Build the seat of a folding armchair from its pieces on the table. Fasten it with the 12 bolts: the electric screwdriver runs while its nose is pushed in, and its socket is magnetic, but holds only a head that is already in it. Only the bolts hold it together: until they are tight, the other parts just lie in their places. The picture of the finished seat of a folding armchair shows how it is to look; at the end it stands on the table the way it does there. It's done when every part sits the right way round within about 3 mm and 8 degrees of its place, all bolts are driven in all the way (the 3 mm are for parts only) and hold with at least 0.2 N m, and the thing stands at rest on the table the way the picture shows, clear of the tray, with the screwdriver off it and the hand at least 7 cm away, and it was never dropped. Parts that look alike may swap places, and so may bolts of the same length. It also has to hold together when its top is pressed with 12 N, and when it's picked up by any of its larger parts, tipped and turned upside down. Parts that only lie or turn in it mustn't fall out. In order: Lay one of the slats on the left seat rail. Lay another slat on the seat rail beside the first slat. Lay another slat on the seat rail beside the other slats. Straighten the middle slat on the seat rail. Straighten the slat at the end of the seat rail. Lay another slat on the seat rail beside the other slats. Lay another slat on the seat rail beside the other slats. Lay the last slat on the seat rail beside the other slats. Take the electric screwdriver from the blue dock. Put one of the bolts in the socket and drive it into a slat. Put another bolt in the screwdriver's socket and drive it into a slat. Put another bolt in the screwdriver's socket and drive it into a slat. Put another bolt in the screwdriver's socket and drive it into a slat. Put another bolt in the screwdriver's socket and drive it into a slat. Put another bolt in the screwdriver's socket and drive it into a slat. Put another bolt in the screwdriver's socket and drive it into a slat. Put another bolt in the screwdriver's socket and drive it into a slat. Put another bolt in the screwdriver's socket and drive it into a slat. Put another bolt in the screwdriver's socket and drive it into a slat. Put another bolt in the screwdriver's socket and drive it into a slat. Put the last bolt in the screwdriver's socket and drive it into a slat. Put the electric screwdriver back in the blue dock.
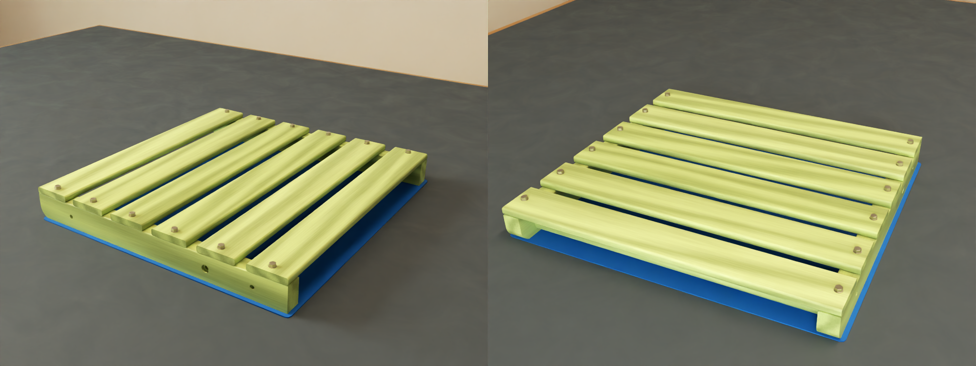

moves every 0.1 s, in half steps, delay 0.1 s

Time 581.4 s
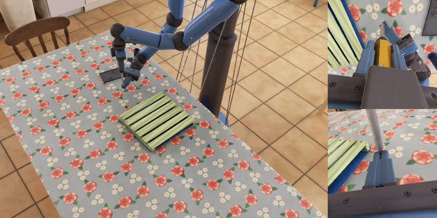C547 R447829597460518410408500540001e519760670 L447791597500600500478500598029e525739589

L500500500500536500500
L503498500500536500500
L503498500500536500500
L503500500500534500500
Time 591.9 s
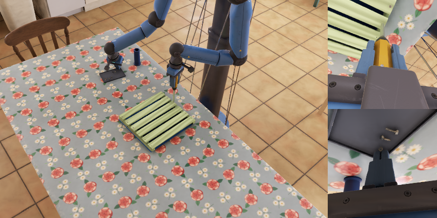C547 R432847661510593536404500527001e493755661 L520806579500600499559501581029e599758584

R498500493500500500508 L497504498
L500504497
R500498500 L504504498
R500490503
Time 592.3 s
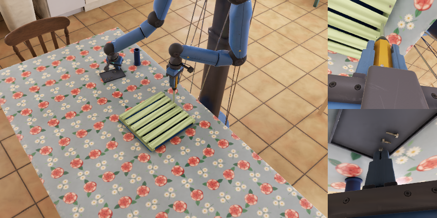C547 R432847660510593536404499527001e492755661 L520806579501600500559500581029e598758584

R502478504 L499498504
R502476504 L498498503
R502480504 L498498499
R500486503
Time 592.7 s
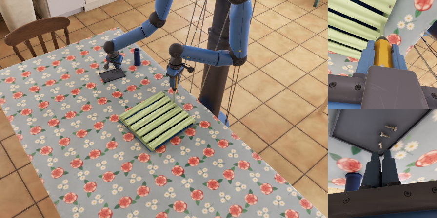C547 R432843661510593536404499527008e495756662 L520807579501600499559500581029e599758584

hold
L500500500
hold
L502498501
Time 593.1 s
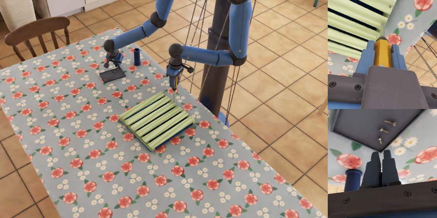C547 R432842661510593536404500527008e496756662 L520807579501600500559500581029e599758584

hold
hold
hold
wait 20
R500502500
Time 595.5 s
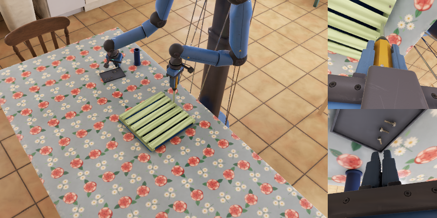C547 R432842661510593536404499527008e496756662 L520807579500600500559500581029e599758584

R500512500500502500500 L500502500
R498520499 L500506500
R498520499 L500508500
R500516500 L500510500
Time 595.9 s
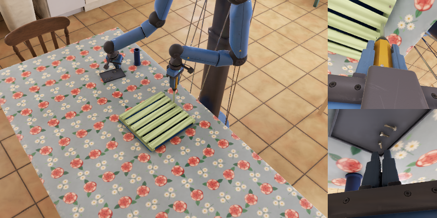C547 R432845661510593536404499528008e494756662 L520807579500600500559500581029e599758584

R500512500 L503510500
R498508499 L503508500
R500506500
R498506499
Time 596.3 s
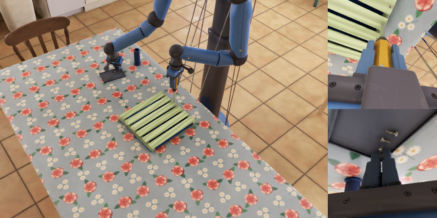C547 R432848661510593536404500528008e492755661 L520808579500600499559500581029e599758584

R498506499
R501504498 L500508500
hold
R503504500500500500492
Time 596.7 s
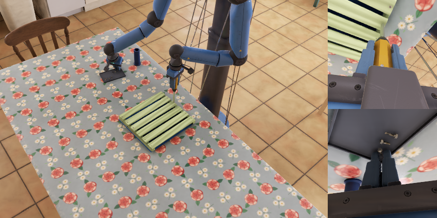C547 R432849661510593536404499528008e491755661 L520808579500600499559500581029e599758584

hold
hold
hold
hold
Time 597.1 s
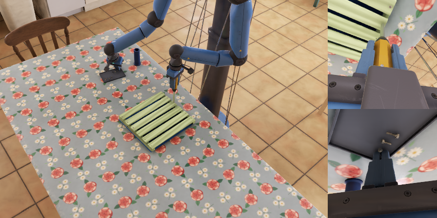C547 R432849661510593536404499528002e492755661 L520808579500600499559500581029e599758584

hold
hold
hold
L500508500
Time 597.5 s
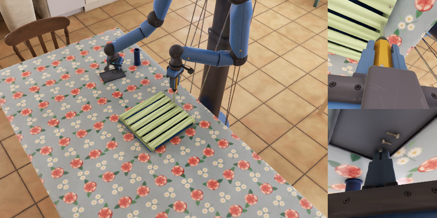C547 R432849661510593536404499528002e492755661 L520809579500600499559500581029e599758584

hold
R498498499
R500488497
R503486490
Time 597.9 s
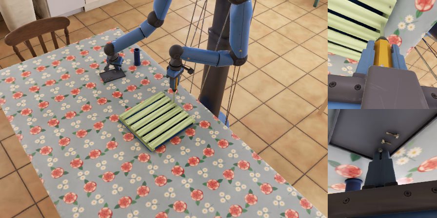C547 R432848660510593536404499528002e493755661 L520809579501600499559500581029e599758584

R507492480
R508496476
R506500475
R506500475
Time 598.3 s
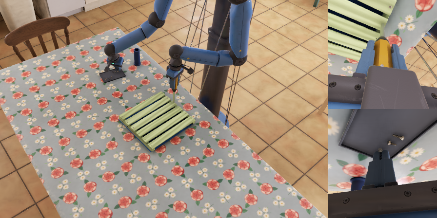C547 R434847656510593536404499528002e493755660 L520809579500600499559500581029e599758584

R508500473 L500508500
R505504476
R502512487
R502514494498500499515
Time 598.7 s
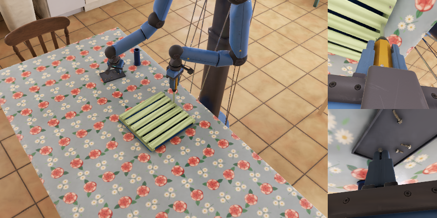C547 R435847651510593536404499528002e493755658 L520809579501600499559500581029e599758584

R500508497500500500508
R500502500500500500500
hold
hold
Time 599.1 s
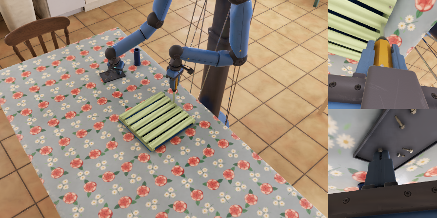C547 R435849651510593536404499528009e492755658 L520809579500600499559500581029e599758584

hold
hold
hold
L501508498
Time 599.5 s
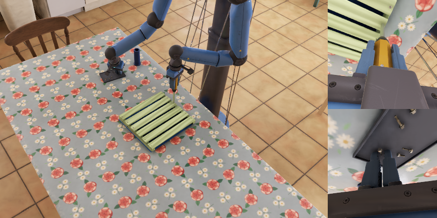C547 R435849651510593536404499528009e492755658 L520809579501600499559500581029e599758584

hold
R500502500497500500500
R501504498490500503500
R501504498481500506500
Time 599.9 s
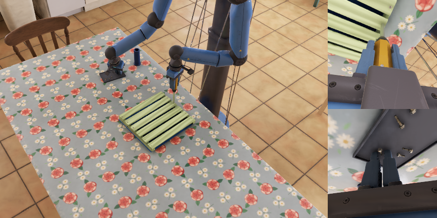C547 R435849651510593534404500528010e492755658 L520809579500600500559500581029e599758584

R501506498472500507500 L500508500
R500506500468500509500
R498504499470500510500
R498502499477500508500
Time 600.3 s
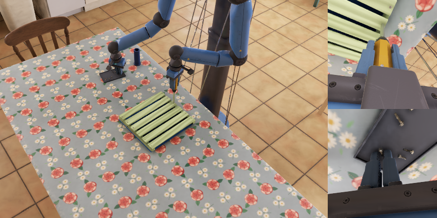C547 R435849650503599511404500528010e502758665 L520810579500600500559500581029e599758584

R497502500484500505500
R498502499490500503500
R500502500496500502500
R500504500
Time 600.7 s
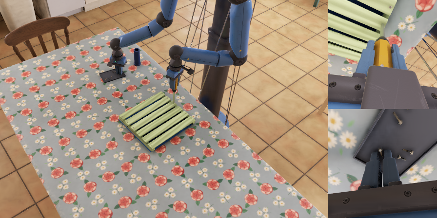C547 R435850650500600503404499528010e505758666 L520810579501600500559500581029e599758584

hold
hold
R500504500501500498490
hold
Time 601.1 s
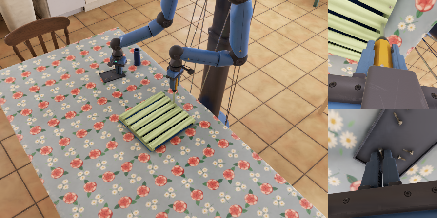C547 R435850650500600503404499528010e505758666 L520810579500600500559500581029e599758584

hold
R500504500500500500500
hold
R499504502
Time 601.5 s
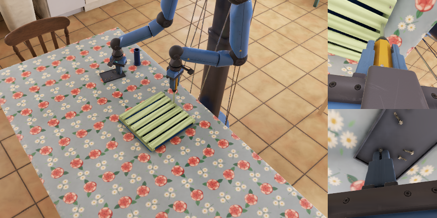C547 R435850650500600502404499528002e505758666 L520810579500600500559500581029e599758584

hold
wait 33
R500502500 L500506500
R500486500 L500492500
R502466497497500500500 L500474500
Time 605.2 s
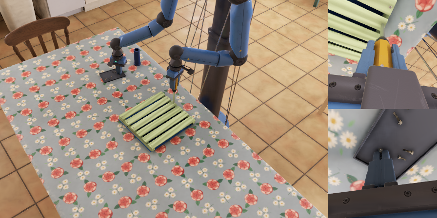C547 R435850650500600502404500528002e505759667 L520809579500600500559500581029e599758584

R506458479484502505500 L502468501
R511462458469504512500 L502468501
R516472435454504518500 L502480501
R519480417442504521500
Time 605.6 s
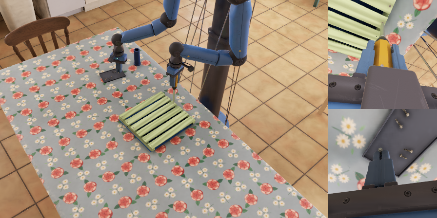C547 R436842646496599491404499530002e512759668 L520804579500600500559500581029e599758584

R520482413436504522500
R520480413435504524500
R522478414435506524500
R521476418436506522500
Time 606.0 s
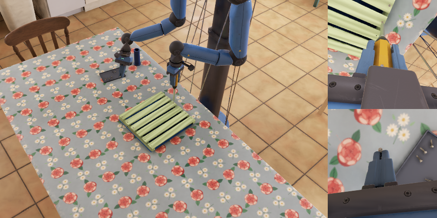C547 R441837625478580444406497533002e527759671 L520803579500600500559500581029e598758584

R519478427440506520500
R518480436446504519500
R518480439450504520500
R515478439451504518500
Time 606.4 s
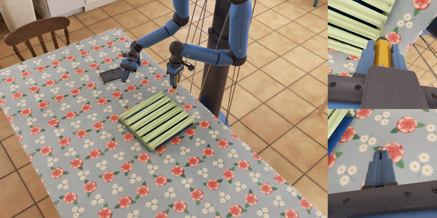C547 R445833611467550420407499537002e528759672 L520803579500600500559500581029e598758584

R512480444456504515500
R504488461472504511500
R496496475486502505500
R496498485
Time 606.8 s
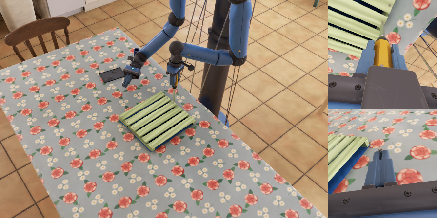C547 R448829599460519410409500540002e520760670 L520803579500600500559500581029e598758584

hold
R501500498
hold
R498500499
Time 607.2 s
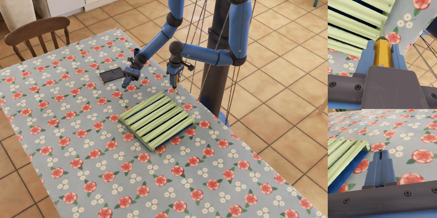C547 R447829597461518410408500540002e520760670 L520803579500600500559500581029e598758584

R498500499
R500500497
hold
hold
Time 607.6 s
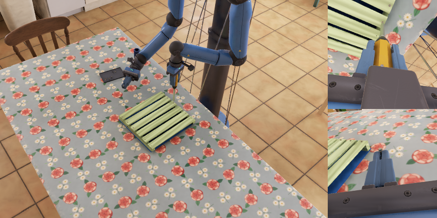C547 R447829597461518410408500540002e519760670 L520803579500600500559500581029e598758584

hold
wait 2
L493496502
L472492507
L448488513
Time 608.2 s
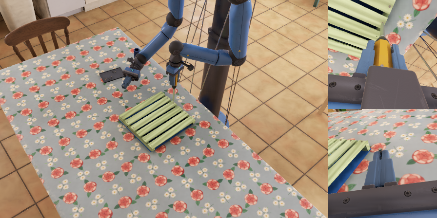C547 R447829597461518410408500540002e519760670 L519803580500600500559500581029e598758583

L421482519
L403478520
L397476518
L400476517
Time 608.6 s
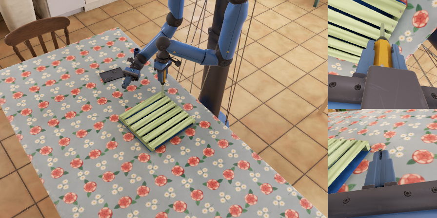C547 R447829597461518410408500540002e519760670 L498798584501600499559500581029e575759583

L401476519
L402476521
L402476524
L401476526
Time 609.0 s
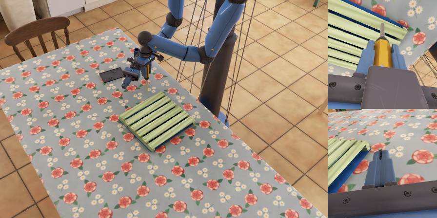C547 R447829597461518410408500540002e519760670 L479794588501600499559500581029e558756584

L401476526
L402474524
L408474523500502503500
L422478521
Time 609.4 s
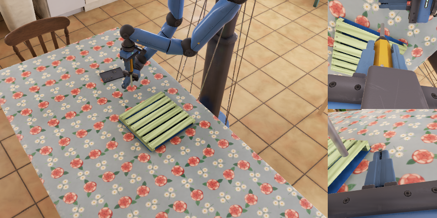C547 R447829597461518410408500540002e519760670 L454789594501600499559500580029e532744587

L450490513
L476500505
L490504503
L494500501
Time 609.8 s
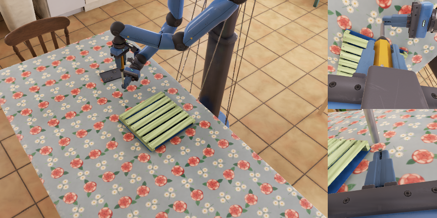C547 R447829597461518410408500540002e519760670 L447788596500600500560500580029e526740588

hold
R500498500 L500498500
hold
hold
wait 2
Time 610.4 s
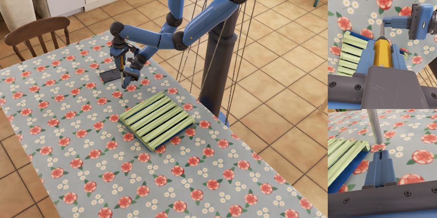C547 R447829597461518410408500540002e519760670 L446789596500600500560500580029e525739588

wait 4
L502502501
L502506504
L502506504
L502504501
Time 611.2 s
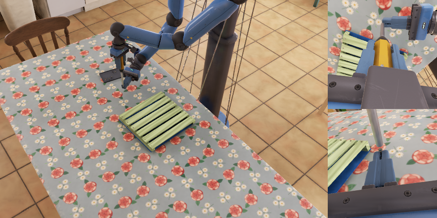C547 R447829597461518410408500540002e519760670 L447790597500600500560500580029e525739589

L502504501
L502504501
hold
L503500500500498500500
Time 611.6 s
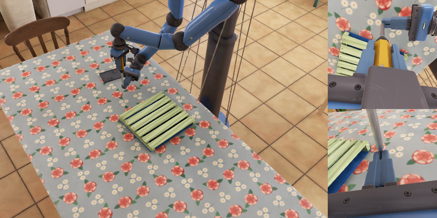C547 R447829597461518410408500540002e519760670 L447791597500600500560500580029e526740589

L503498500500486500500
L502498501500472500500
L499498502500464500500
L499498502501464498500
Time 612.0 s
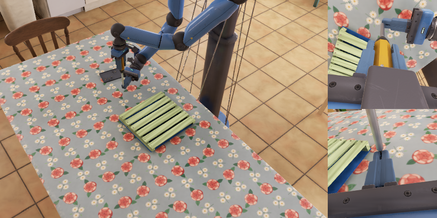C547 R447829597461518410408500540002e519760670 L447791597500600499547501588029e526740589

L498498499503464500500
L502498497502464501500
R500498500 L504498498500464500500
L504498501500464500500
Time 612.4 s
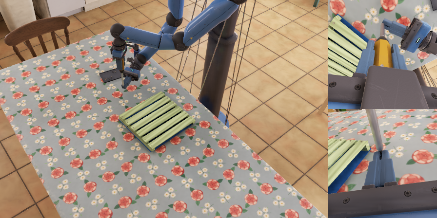C547 R447829597461518410408500540002e519760670 L447791596500600500518500598029e526740588

L502500501500464500500
L499500502500464500500
L499498502501464498500
L500498500500464500500
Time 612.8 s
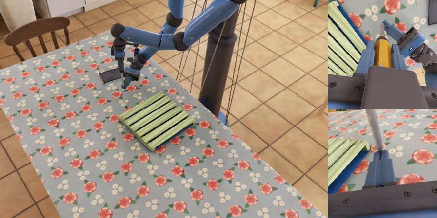C547 R447829597461518410408500540002e519760670 L447791597500600500490500599029e526740588

L501498498500464500500
L503498500500464500500
L503500500500464500500
L500500500500466500500
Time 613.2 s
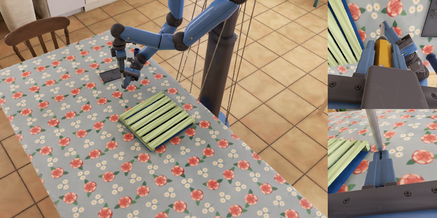C547 R447829597461518410408500540002e519760670 L447791596500600500462500593029e526740588

L500500500501466498500
R500498500499500502500 L500498500500464500500
L500498500500464500500
L500496500500464500500
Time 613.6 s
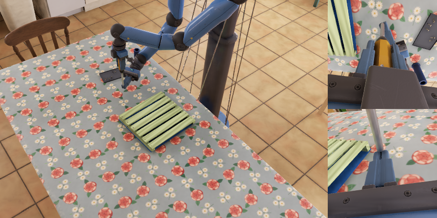C547 R447829597461517410408500540001e519760670 L447791596500600500439500579029e526740588

L500496500500464500500
L500496500500466500500
L500496500500478500500
hold
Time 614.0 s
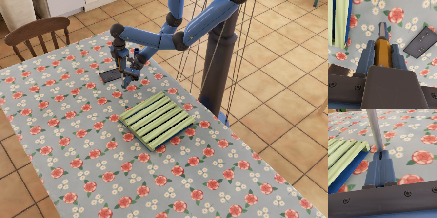C547 R447829597461517410408500540002e519760670 L447791596501600500422501563029e526740588

hold
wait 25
R502502501500500500514
R502502501500500500508
hold
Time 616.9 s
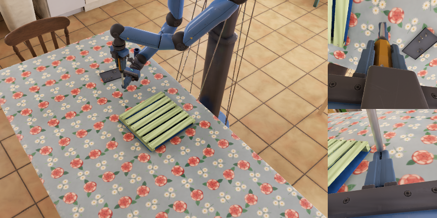C547 R447829597460517410408500540002e519760670 L447791596501600500422501562029e525740588

R500500500 L500496500
hold
hold
hold
hold
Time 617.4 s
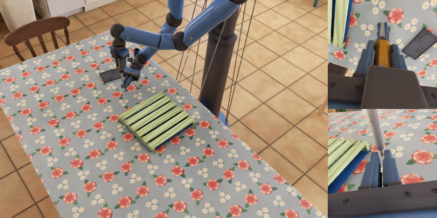C547 R447829597461517410408500540010e519760670 L447791596500600500422500562029e526740588

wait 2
R504502508
R509508522502500501500
R504510528507494510500 L504498491
R488508519515484526500 L512500471
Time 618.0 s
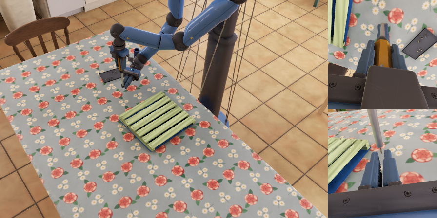C547 R448831600461518410408498539010e519760670 L447791596500600500422500562029e526740588

R473504510522476541500 L519504447
R466502505524472548500 L526508425
R462502504527472550500 L531510411
R461502506527470550500 L534508408
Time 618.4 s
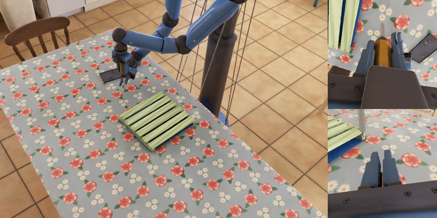C547 R442832602472522407409464519010e509759668 L451793583500600500422500562029e532744582

R466504509528470549500 L535508409
R467506510527470550500 L535510409
R469508512527468550500 L533512410
R466508515528466549500 L532512407
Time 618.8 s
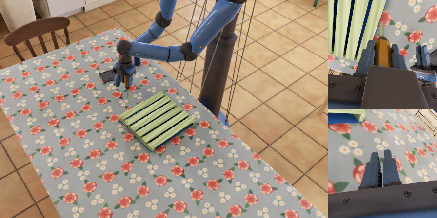C547 R434833604483533407429431489010e499757667 L459795563500600500422500562029e537747574

R468506516527466548500 L533510405
R470506517527466548500 L534512408
R471506518527466548500 L533512410
R473504522527466548500 L534508411
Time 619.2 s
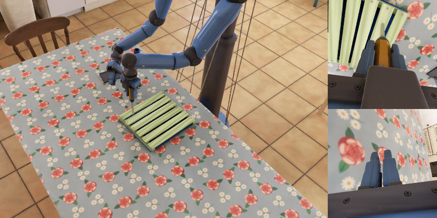C547 R427834608492548412465416458010e492756667 L466799542500600500422500563029e541748567

R476504525525464546500 L532506417
R476504525526462545500 L528508426
R476504525528462543500 L520512443
R480506527528460543500 L511512468
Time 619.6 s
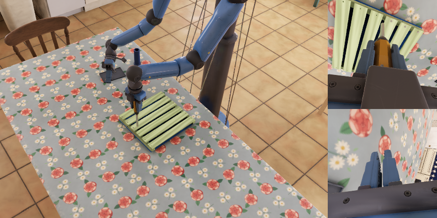C547 R422835613496560420504420440010e490755666 L472801526500600500422500562029e543748562

R483506530529460542500 L504510491
R484506531530458540500
R486504532531458538500 L500500503
R486504535531458538500
